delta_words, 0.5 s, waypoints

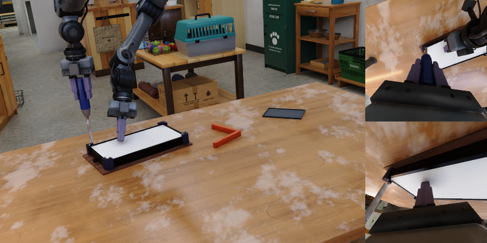R -263 532 1337, -10 84 -53, 93 27 25, 0. L -361 368 1327, 0 100 -1, 100 0 -5, 30. Base. Camera 583, -3 35 94, 100 10 0

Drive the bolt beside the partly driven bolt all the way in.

R down 1 away 1 tipaway 0 open 1 L left 2 up 1 ccw 7 close 30
